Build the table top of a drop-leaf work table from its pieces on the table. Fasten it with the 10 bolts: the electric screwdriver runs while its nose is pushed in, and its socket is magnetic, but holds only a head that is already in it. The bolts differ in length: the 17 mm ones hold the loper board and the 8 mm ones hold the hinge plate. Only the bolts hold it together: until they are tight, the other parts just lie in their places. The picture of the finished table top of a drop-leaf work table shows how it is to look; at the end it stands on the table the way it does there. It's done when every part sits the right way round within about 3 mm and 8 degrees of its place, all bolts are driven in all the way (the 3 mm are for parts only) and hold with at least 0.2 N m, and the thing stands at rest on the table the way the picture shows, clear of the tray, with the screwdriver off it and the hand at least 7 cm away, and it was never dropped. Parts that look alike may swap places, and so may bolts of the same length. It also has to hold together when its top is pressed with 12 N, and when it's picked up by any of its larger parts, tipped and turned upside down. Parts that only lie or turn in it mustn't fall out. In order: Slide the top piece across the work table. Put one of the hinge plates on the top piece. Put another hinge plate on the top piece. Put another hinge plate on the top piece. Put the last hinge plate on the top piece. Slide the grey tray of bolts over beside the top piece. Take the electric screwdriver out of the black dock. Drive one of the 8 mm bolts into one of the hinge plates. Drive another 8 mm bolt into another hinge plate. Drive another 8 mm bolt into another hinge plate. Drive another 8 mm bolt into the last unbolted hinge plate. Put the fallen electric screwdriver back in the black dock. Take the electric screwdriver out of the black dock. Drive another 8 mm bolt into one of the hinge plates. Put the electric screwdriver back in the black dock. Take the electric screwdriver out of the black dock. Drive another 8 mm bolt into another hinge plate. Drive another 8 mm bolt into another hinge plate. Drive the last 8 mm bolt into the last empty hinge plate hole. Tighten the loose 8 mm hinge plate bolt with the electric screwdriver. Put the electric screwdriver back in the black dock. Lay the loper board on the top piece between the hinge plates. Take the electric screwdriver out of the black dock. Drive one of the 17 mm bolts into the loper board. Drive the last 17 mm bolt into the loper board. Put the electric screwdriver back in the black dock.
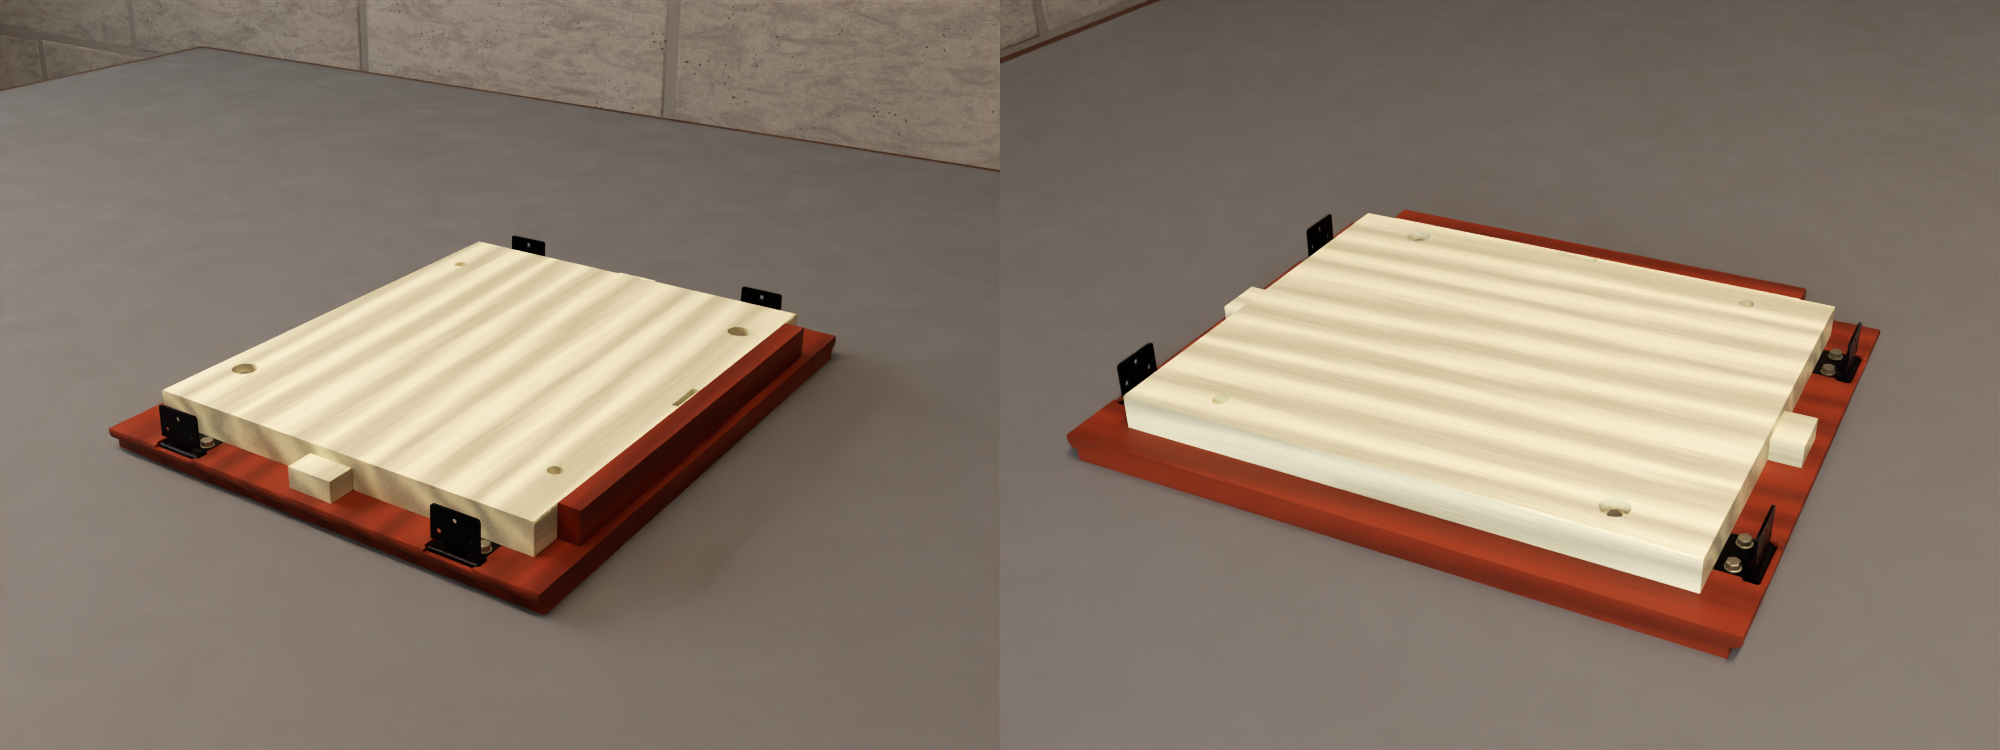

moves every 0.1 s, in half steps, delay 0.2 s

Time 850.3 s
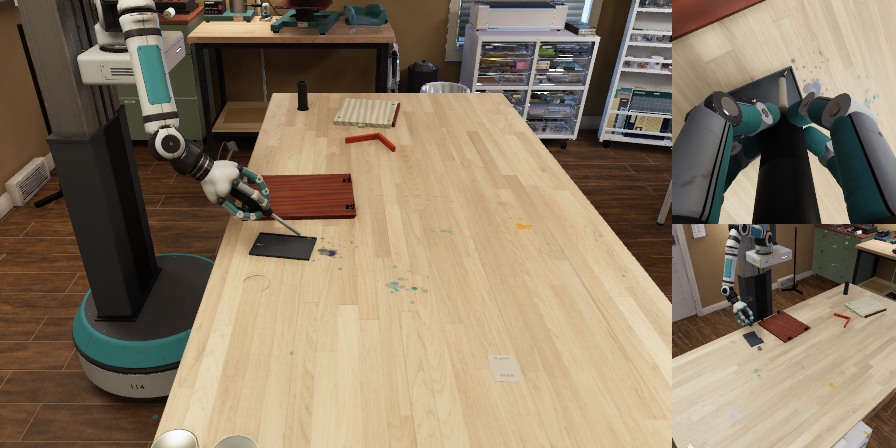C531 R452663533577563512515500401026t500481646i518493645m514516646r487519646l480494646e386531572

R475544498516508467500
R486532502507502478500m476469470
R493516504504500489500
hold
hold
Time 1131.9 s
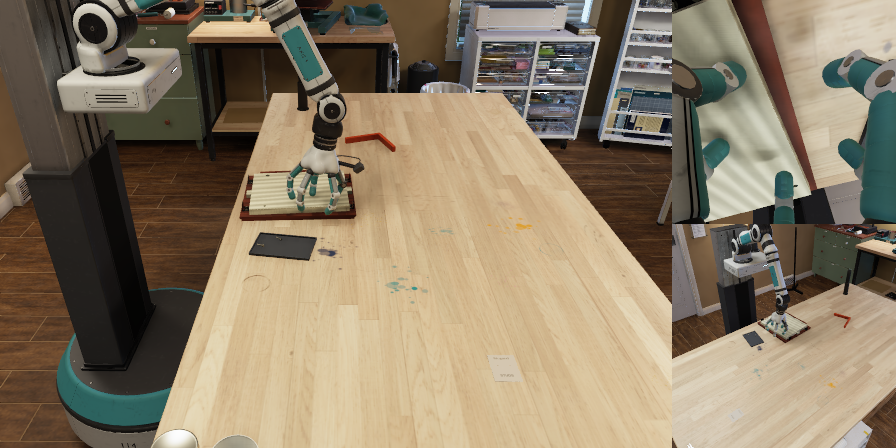C531 R485676566481598491409479463099t500442647i555482646m534546646r466547647l445482647e442529579

R500506500
hold
Rt500496501
Rt500496501
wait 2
R497504500
R496496498
R497484500500500503500
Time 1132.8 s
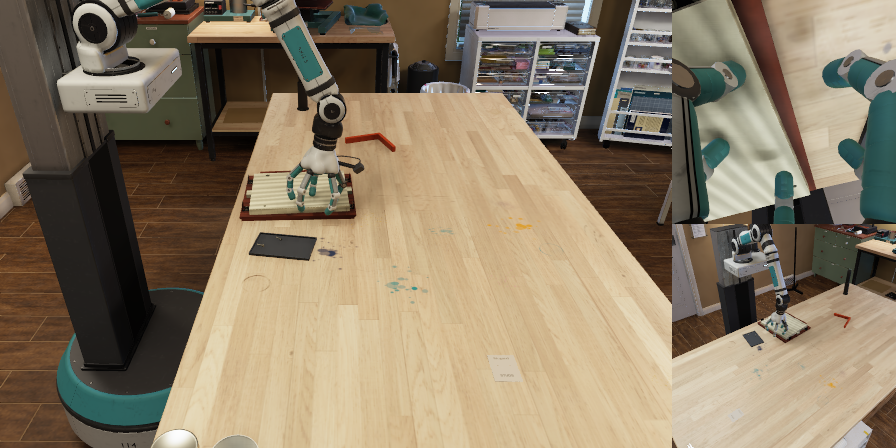C531 R485676566481598491410479463099t500442647i555482646m534546646r466547647l445482647e442529579

R511470504502500496500
R528458508504500489500t500500499
R545454512508500482500t500503499
R557456514512500477500
R550466512510500478500t500502500
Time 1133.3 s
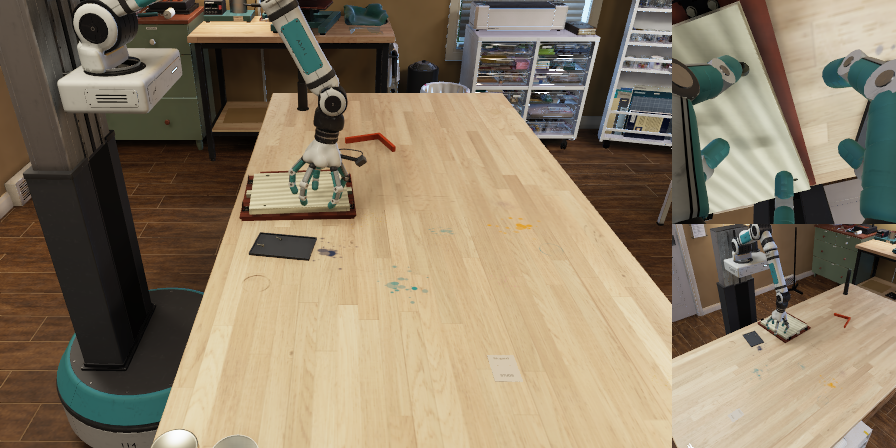C531 R488671567484598493409483462102t500439647i555482646m534546646r466547647l445482647e440525579

R535476509505500485500
R518488505503500492500
hold
hold
hold
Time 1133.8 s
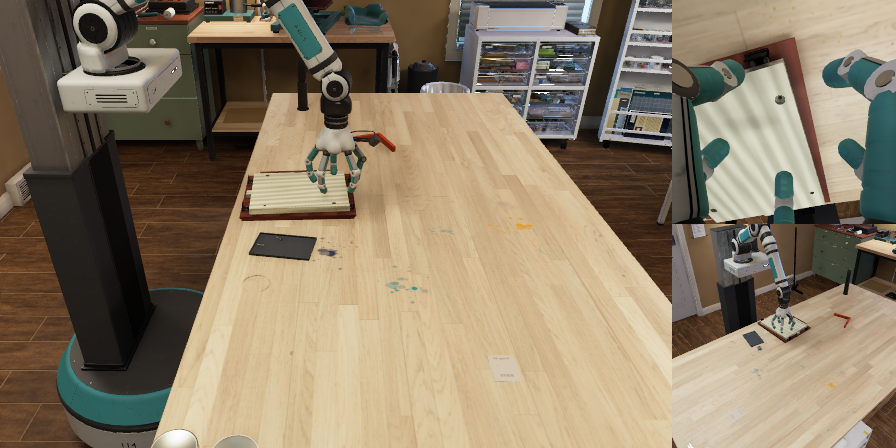C531 R499663571500600499408499462100t500442646i555482646m534546646r466547647l445482647e437520579

hold
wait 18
R488506495498500504500
R474516491495500510500
R458530489492500518500
R446538486491500524500
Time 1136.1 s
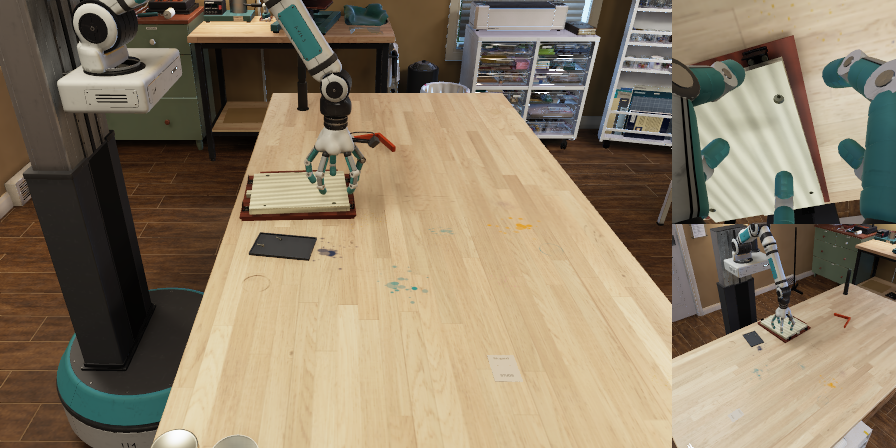C531 R499664570499600499408498462100t500442646i555482646m534546646r466547647l445482647e437521579

R451538487492500521500
R461532489493500517500
R475522493496500511500
R489512496498500504500
R496508498
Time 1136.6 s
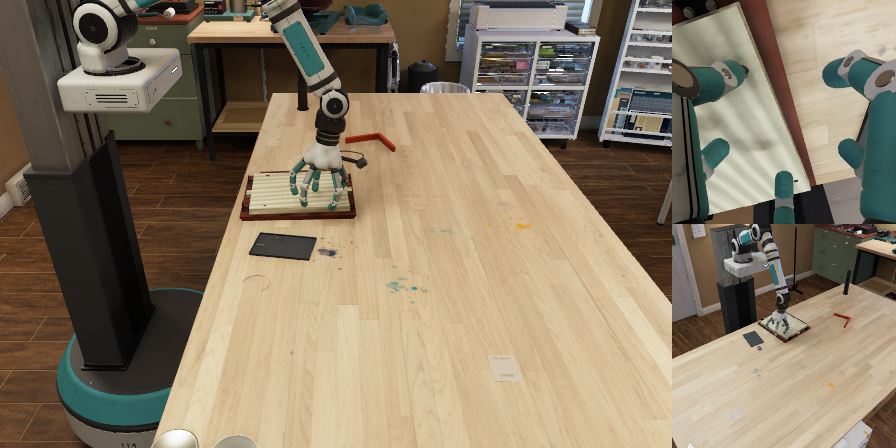C531 R486674567480598492410479463100t500442646i555482646m534546646r466547647l445482647e441528579

R497508500
R497510500
R499510498
R497506500
R493504498t500496501
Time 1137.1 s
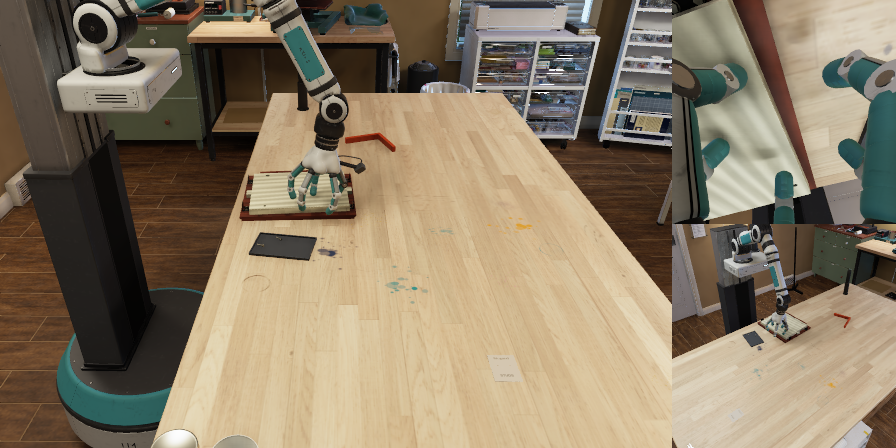C531 R485676567480598492410478463098t500444646i555482646m534546646r466547647l445482647e442530579

R492504497t500495501
R492504497
R490504498t500496501
R490504498
R490506498t500497501
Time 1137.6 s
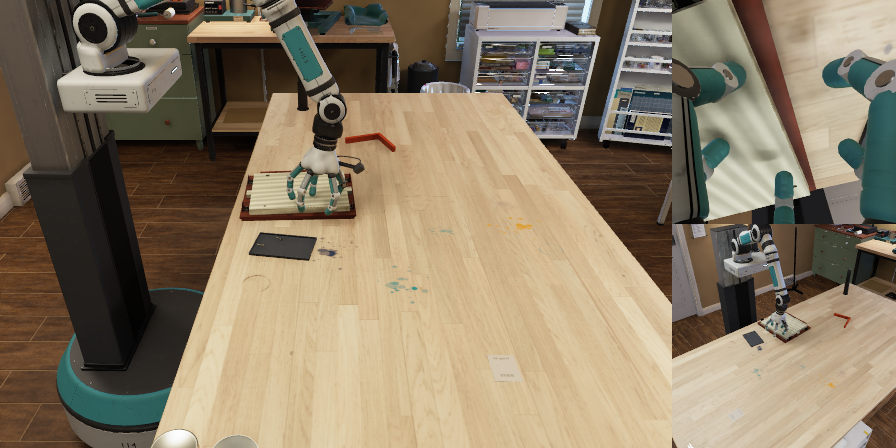C531 R485676566481598492410479462099t500443646i555482646m534546646r466547647l445482647e442529578

R490506498
R493506495
R498506494
R502506493t500499500
R506506495t500499500
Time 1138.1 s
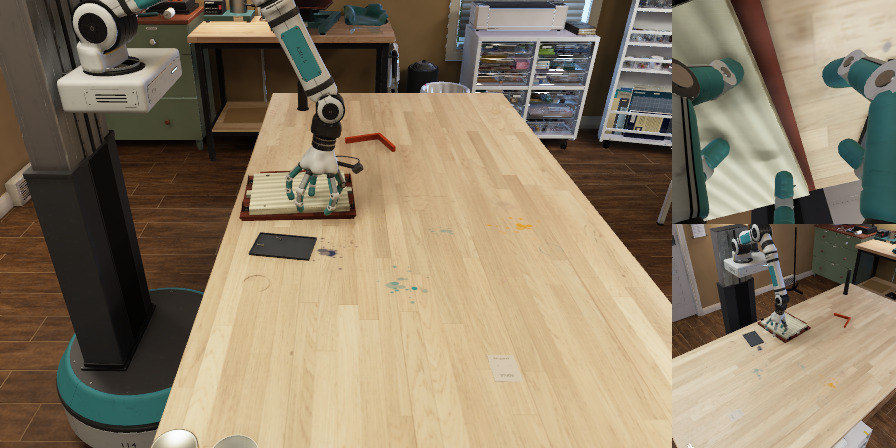C531 R484676566481598492410480462101t500440647i555482646m534546646r466547647l445482647e441529578

R504506499
R503504503
R498504504
R494504505
R491504505t500494501
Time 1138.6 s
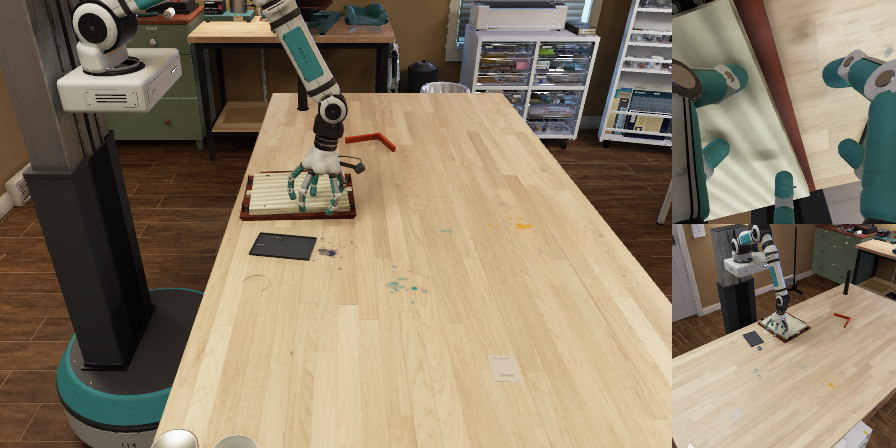C531 R485676566481598492410479462097t500445646i555482646m534546646r466547647l445482647e442530578

R487504503t500493501
R486504499498498504500
R488506495t500494501
R495506497
R500506500
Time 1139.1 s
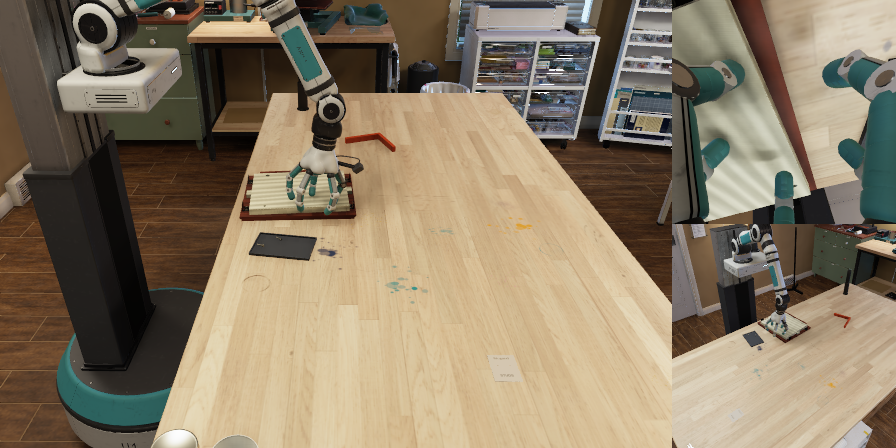C531 R484676566481598491409479463100t500441647i555482646m534546646r466547647l445482647e442529579

Rt500497500
hold
R497506500
hold
hold
hold
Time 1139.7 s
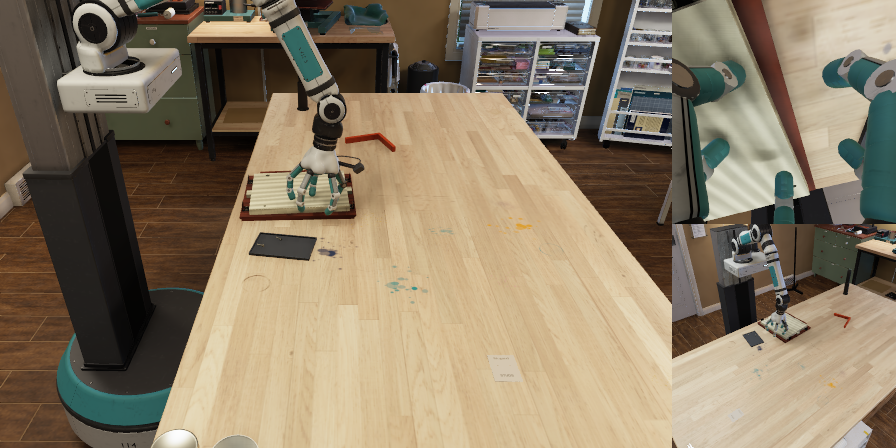C531 R485676566481598491410479462099t500442646i555482646m534546646r466547647l445482647e442529579

R497498500t500495501
R497488500
R507474502502500499500
R522462507503500492500
R539456511507500483500t500501500
R554456514510500478500t500503499
R553462512510500478500t500504499
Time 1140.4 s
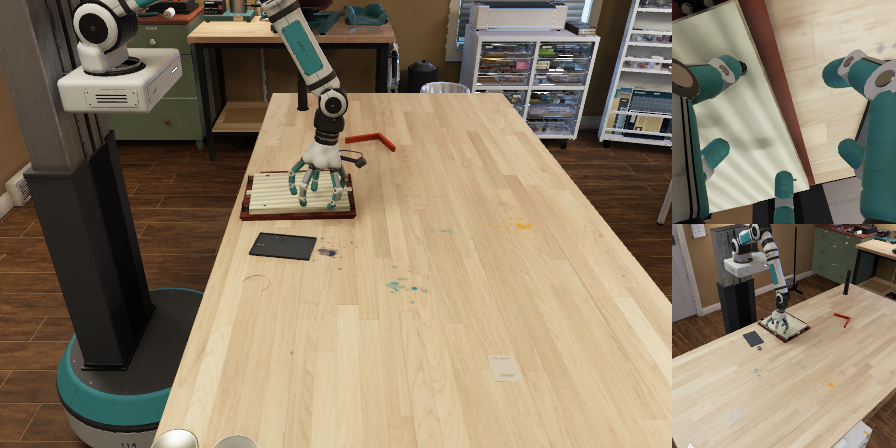C531 R487671567483598492409481462102t500438647i555482646m534546646r466547647l445482647e440526579

R540474510508500482500
R524484506505500488500
hold
hold
hold
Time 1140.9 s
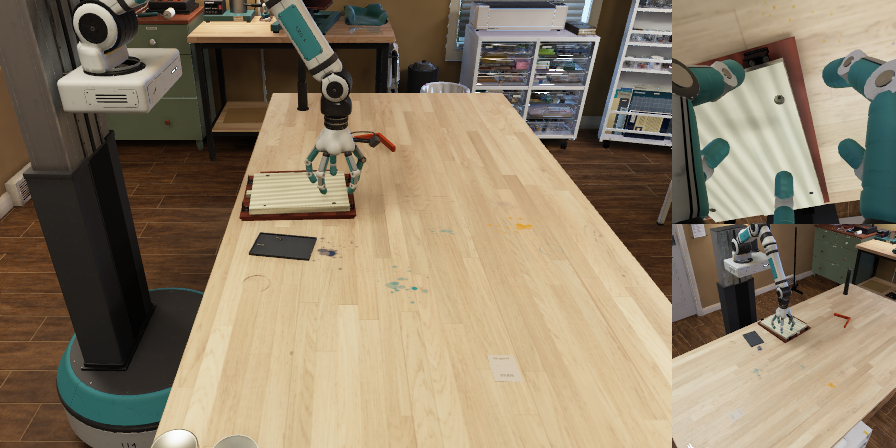C531 R499663570500600500408499461100t500442646i555482646m534546646r466547647l445482647e437521579

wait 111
Rt500498501i504499501m502502501r499502501l496499500
Rt500490502i517495501m506509502r494509502l483495500
Rt500479502i539487494m513518502r489515502l464489497
Rt500475500i547485486m513519500r487517500l457486490
Rt500480498m513517498r487518498l467489488
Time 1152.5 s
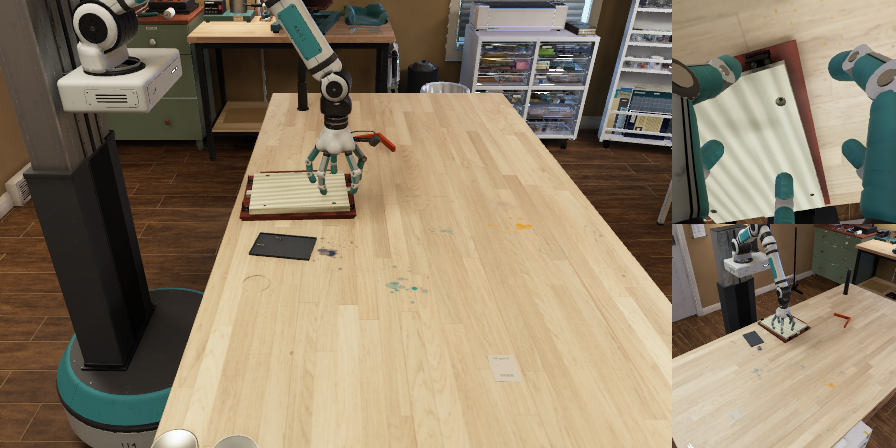C531 R500663570500600500408500461107t500438647i561480648m536550648r464550648l440480647e437520579

Rt500489498i521493487r491512498l481494489
Rt500495499i510497492l488496491
Rl491497492
hold
Ri503499497
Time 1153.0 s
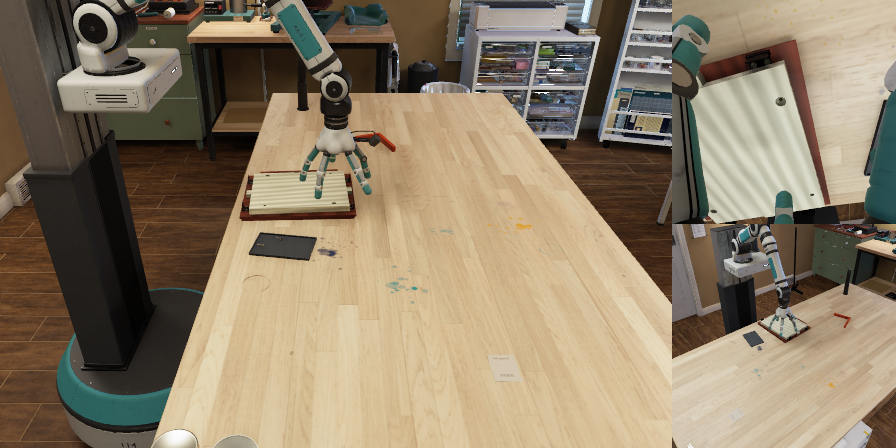C531 R500663570500600500408500461158t500410647i612464630m553572647r447573647l391465633e437520579

B499503500
B498511500
B496522499
Ri502499498 B494533499
B492542499
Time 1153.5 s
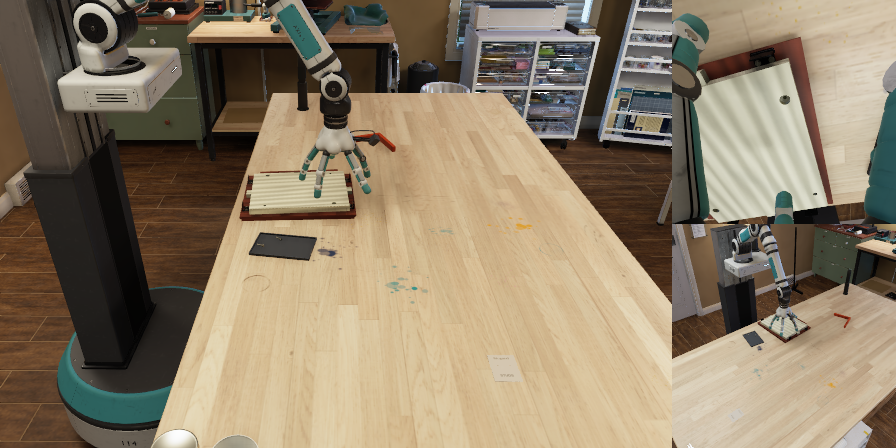C531 R499663573500600500408500461158t500410647i612464630m553573647r447573647l387464629e436520581

R498496504 B491549499
Ri500500499 B490553499
B489555499
B489555498
B490552498
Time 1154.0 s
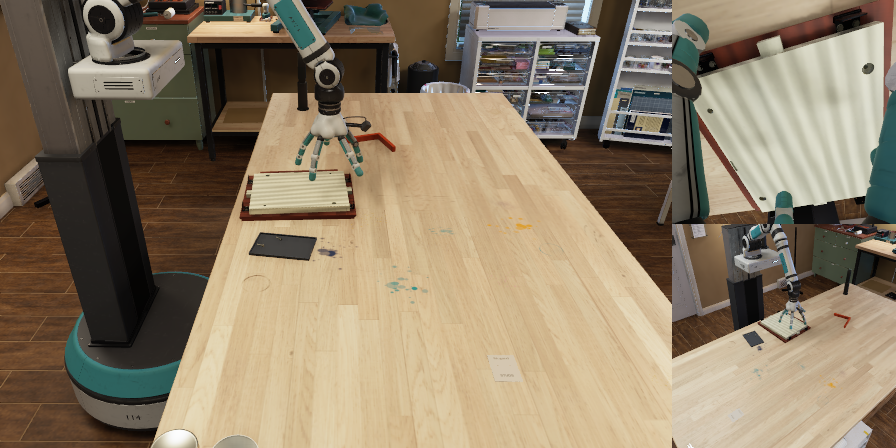C531 R495663598500600500408500462158t500410647i612464630m553573647r447573647l387463629e433520604

Ri502499498 B491546499
Ri502499498 B493538499
B495528499
Ri504499496 B497518500
hold
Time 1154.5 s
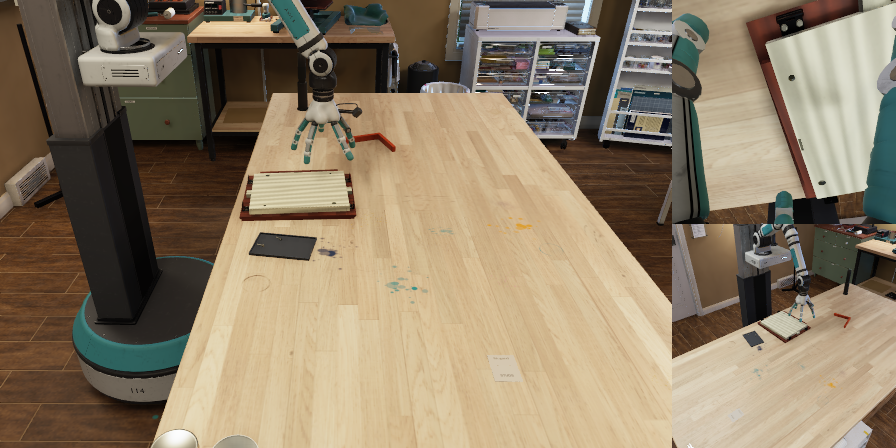C531 R491663621500600499407500462158t500410647i609464633m553573647r447573647l387463629e428520630

hold
Ri502499498
hold
hold
Ri504499496
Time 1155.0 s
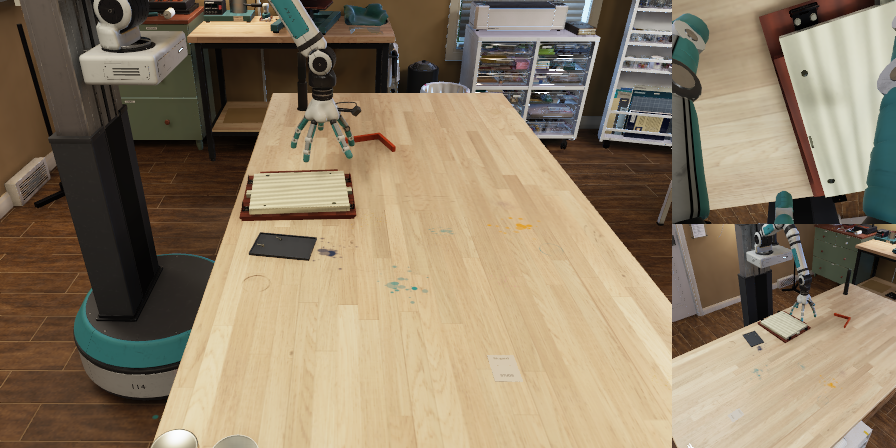C531 R491663625500600500407500462158t500410647i609465633m553573647r447573647l387463629e428520634

hold
hold
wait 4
R499498498500492500500
R499498498500476500500
R497498500500464497500
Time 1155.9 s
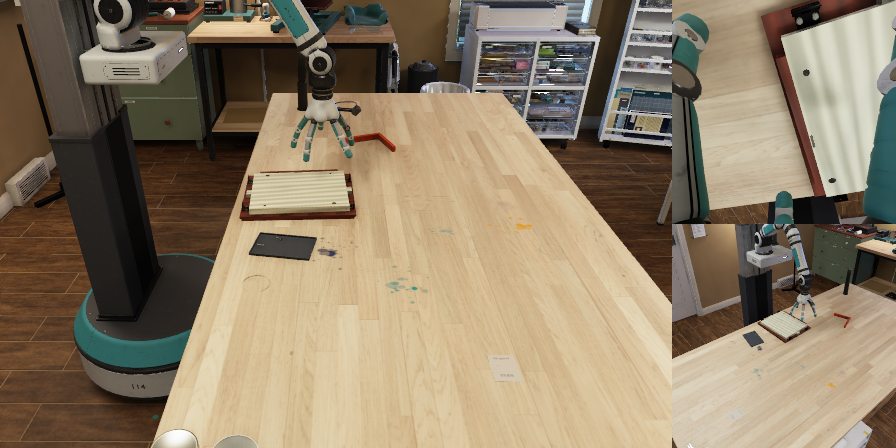C531 R491663625500600500407500462158t500410647i609465633m553573647r447573647l387463629e428520634

R497498500500460497500
R497498500499460498500
R499498498499462498500
R499498498500460497500
R497498497500456497500
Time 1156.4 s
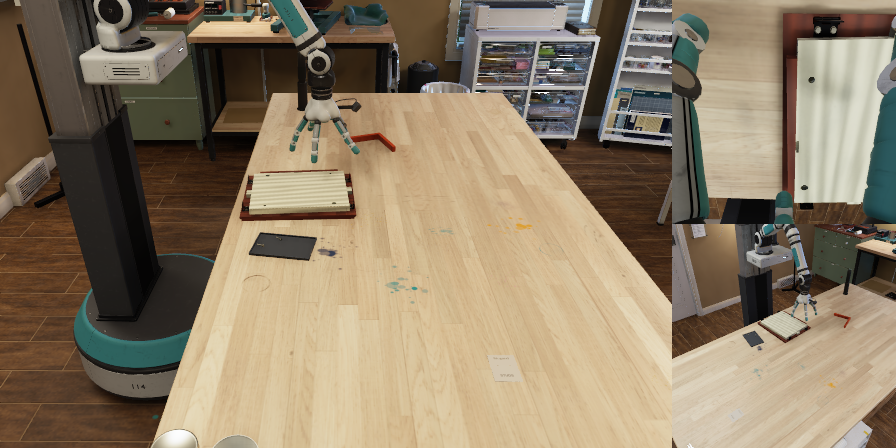C531 R491663626501600500424501435158t500410647i609465633m553573647r447573647l387463629e427520635

R496500498499450498500
R497498500499440498500
R497498500499434498500
R499498498497434497500
R497500497497432497500
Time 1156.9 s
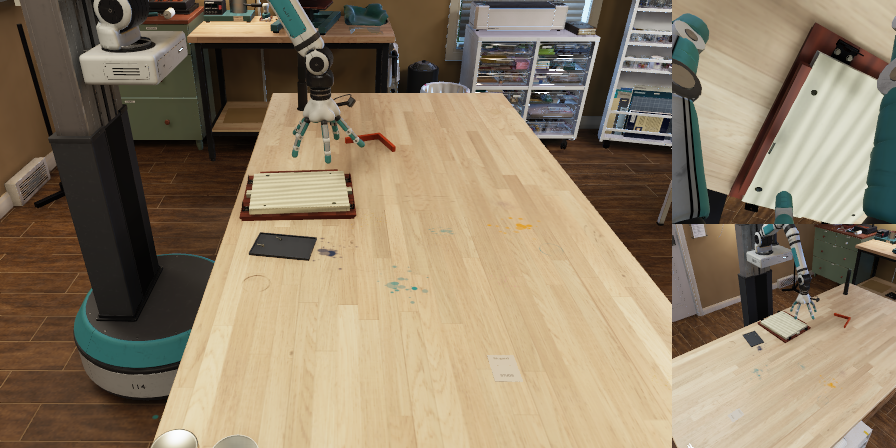C531 R490663626503600500461501408158t500410647i609465633m553573647r447573647l387463629e427519634

R499498498497432497500
R497498500497432497500
R496498498496432495500
R496498498495434497500t500501500m499500500
R496498498495434497500
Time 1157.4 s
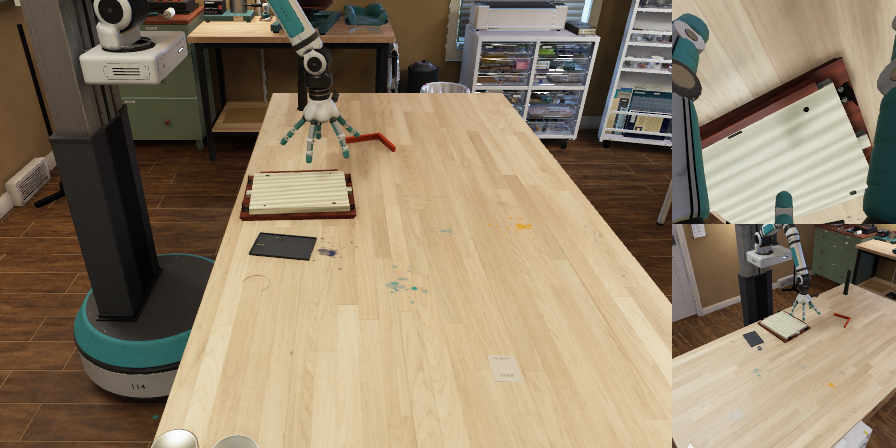C531 R491663625506600500524499403158t500410647i609465633m553573647r447573647l387463629e427519634

R497498500496432498500
R497498497495432497500
R497498497495432497500
R496498498495432497500
R497498500495432497500r501499500
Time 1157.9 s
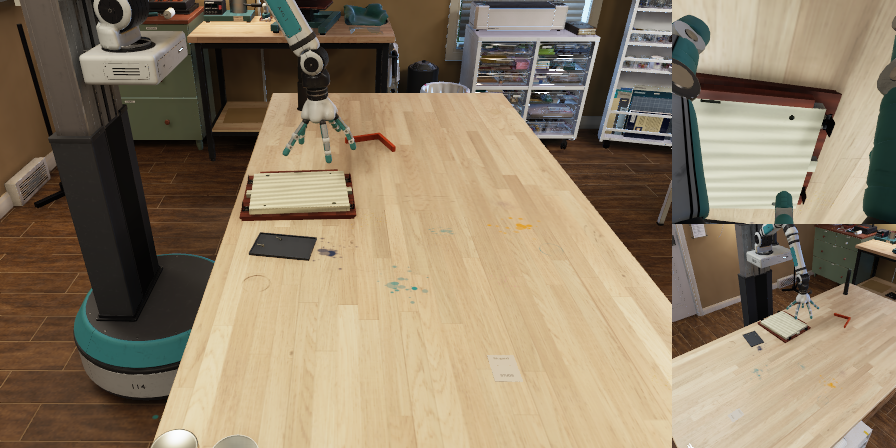C531 R490663625508600500577493437158t500411647i609465633m552572647r447573647l387463629e426518634

R497498497493434495500
R497498497492434497500
R496498498492432497500
R494500500492432497500t500501500m500499500
R495500497492434497500t500505501i503499497m498496501r502497501l502500502
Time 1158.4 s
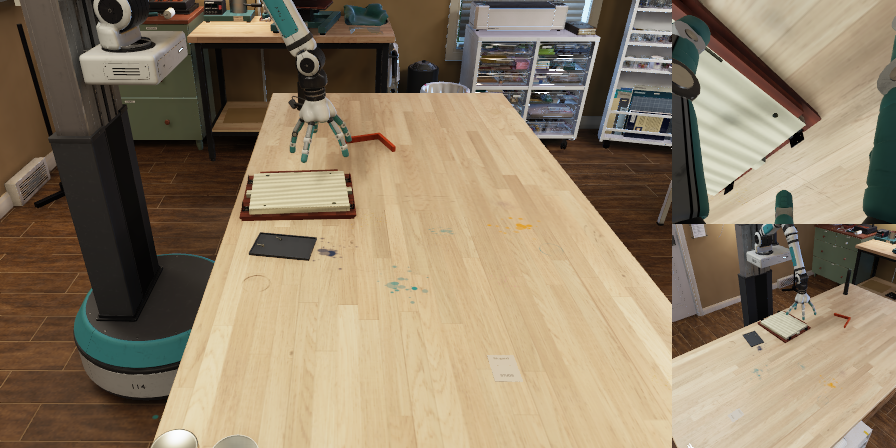C531 R490663625511599500599489496158t500411647i609465633m552572647r448572647l387463629e425517634

R495498497492434497500t500509503i499500500m495493503r505493503l506502505
R495498497492432497500t500513503i497501503m493490503r507490503
R495500497490432495500t500508502i495502504m496494502r504494502l506502505
R492500497489434496500t500505501i496501503m497496501r503496501l506502505
R490498495489434496500t500503500i496501503m498498500r502497500l506502505
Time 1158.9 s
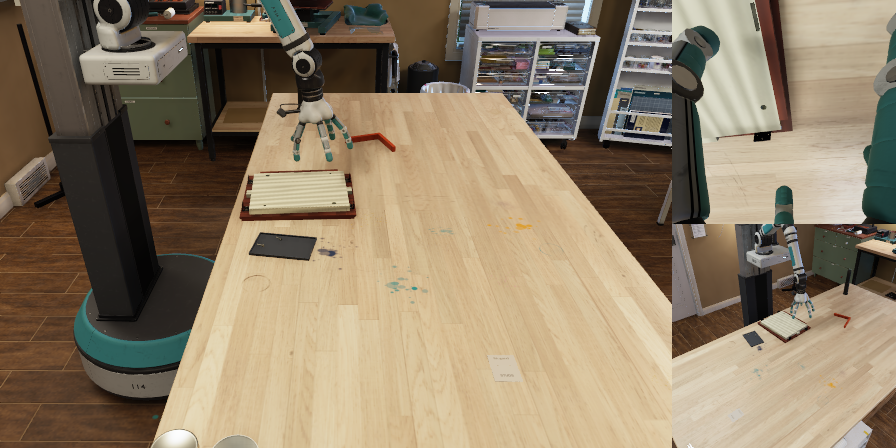C531 R489663624514599501585488552151t500418649i607465635m549568649r451568649l391464632e424516633

R491498492490432495500t500490497i507498494m504506497r496506497l493498494
R484500490492448497500t500493497i510497491m504506497r496506497
R477500486496482495500t500496497
R474500485503518497500t500510500i503499497m498496501r502496501l498499498
R474500485510546499500t500522501i496501503m490486503r510486503l505501504
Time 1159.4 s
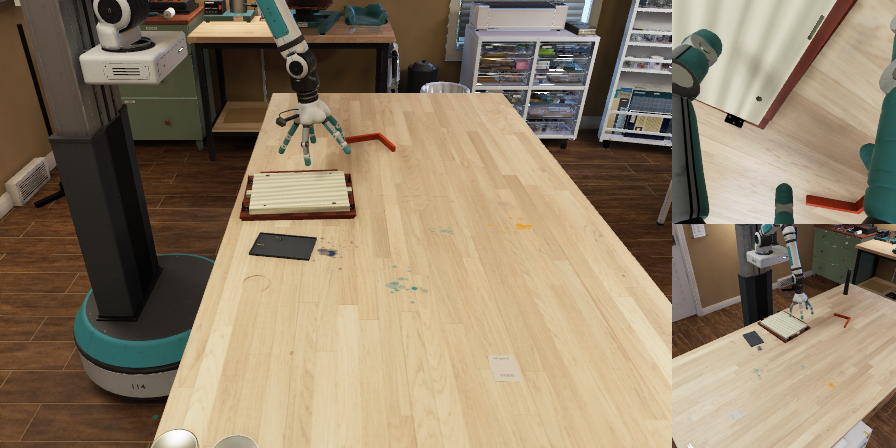C531 R487664623517599501535493594148t500418648i607465634m548566648r452566648l391465633e423515632

R477500486513562499500t500523501i494502505m488484503r512484503l506502505
R478500484513568499500t500526498i494502505m485479501r515479501l506502505
R477500486513568502500t500513499i494502505m492489500r508489500l506502505
R477500488513566502500t500514497i494502504m491487498r509487498l506502504
R478502487513566499500t500478500i508497493m509512497r491512497l492497493
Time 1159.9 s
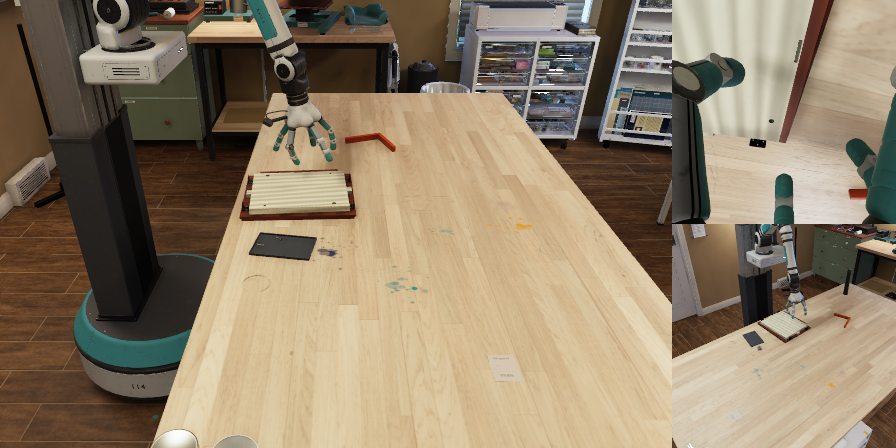C531 R481664619519598501569486571104t500445648i606465634m537551650r463551650l394466635e421513629

R477502486513566499500t500476500i510497492m510514497r490514497
R477500486514566501500t500500499m497496498r503496498l491497493
R478500487513566502500t500511499m493491498r507491498
R477502486513566502500t500498499m501501499r499501499l499500499
R477500486513566499500
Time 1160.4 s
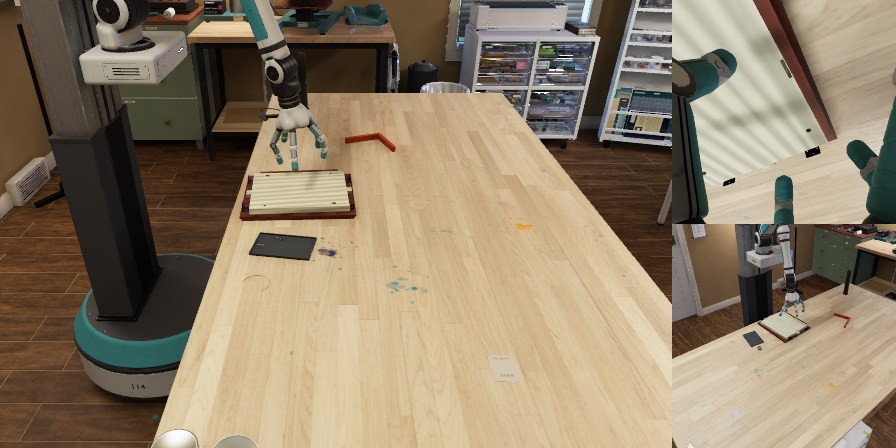C531 R475665616519598501597481514112t500436647i612464630m538552648r462552648l388463630e419512627

R478500487513566499500t500498500m501502500r499502500
R478500487514566501500t500501500m500500499r500500499l497499497
R477500486514566501500t500502500m499498500r501498500l497499498
R477500486511566501500t500501500l497499497
R477500486511566501500t500503500m498498500r502498500l499500499
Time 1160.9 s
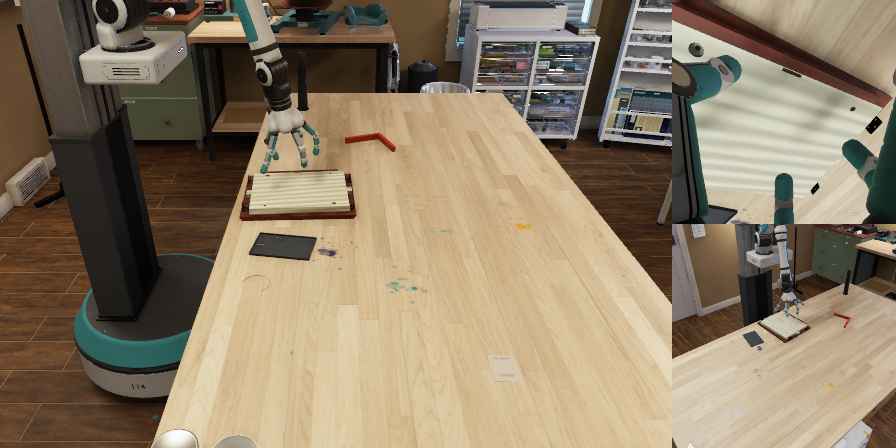C531 R470665613519598501589484457107t500438647i612464630m536550647r464550647l390464632e418511624

R478500487514566501500m498497500
R475500487514566501500t500511499i496501503m494492499r506492499l504501503
R475502487511566501500t500522496i494502505m488484497r512484497l506502505
R478502487511566501500t500522496i494502505m487483497r513483497l506502505
R478500487513566499500t500496501i504499497m501502501r499501501l496499497
